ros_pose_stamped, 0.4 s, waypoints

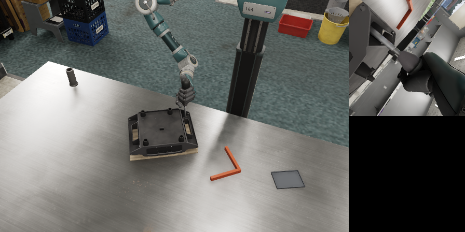R 488 -200 171, 93 -34 -11, 32 93 -17, 0, tips 36 63 103, 19 34 73, 5 33 72, -9 28 68, -21 28 67. Base. Camera 1330 145 1010, -65 -27 -71, -39 92 1
pose: {position: {x: 0.4875, y: -0.2000, z: 0.1708}, orientation: {x: 0.068, y: 0.742, z: -0.171, w: 0.644}}
gripper: {position: 0.0000}
thumb: {thumb_x: 0.0361, thumb_y: 0.0628, thumb_z: 0.1027}
index: {index_x: 0.0195, index_y: 0.0343, index_z: 0.0729}
middle: {middle_x: 0.0053, middle_y: 0.0331, middle_z: 0.0722}
ring: {ring_x: -0.0085, ring_y: 0.0283, ring_z: 0.0682}
little: {little_x: -0.0210, little_y: 0.0279, little_z: 0.0668}
base: {forward: 0.0000, left: 0.0000, turn_left: 0.000}

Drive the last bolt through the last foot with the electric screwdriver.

pose: {position: {x: 0.4920, y: -0.1850, z: 0.1708}, orientation: {x: -0.024, y: 0.743, z: -0.090, w: 0.663}}
thumb: {thumb_x: 0.0343, thumb_y: 0.0651, thumb_z: 0.1015}
index: {index_x: 0.0214, index_y: 0.0429, index_z: 0.0551}
middle: {middle_x: 0.0056, middle_y: 0.0421, middle_z: 0.0562}
ring: {ring_x: -0.0104, ring_y: 0.0411, ring_z: 0.0550}
little: {little_x: -0.0228, little_y: 0.0400, little_z: 0.0470}
base: {forward: 0.0001, left: -0.0003, turn_left: 0.000}
